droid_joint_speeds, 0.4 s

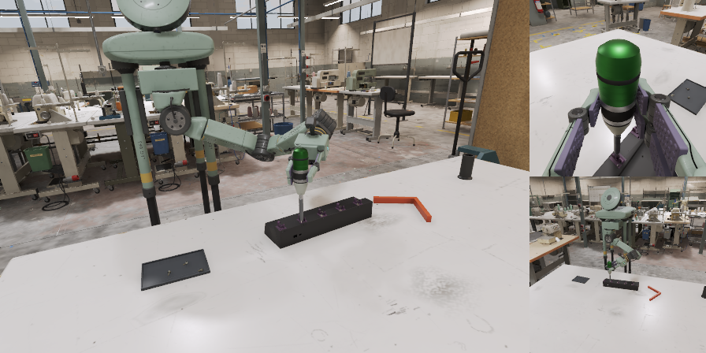R joints -82 64 63 92 66 65 48, 796 207 184, 67 -68 -32, -71 -70 1, 37. Torso joints 612. Base. Camera 1391 -131 429, -87 36 -34, 40 92 -6

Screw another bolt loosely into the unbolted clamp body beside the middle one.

[-0.01, -0.01, 0.01, 0.02, 0.01, -0.01, -0.01, 0.83, 0.000, 0.000, 0.000, 0.000]
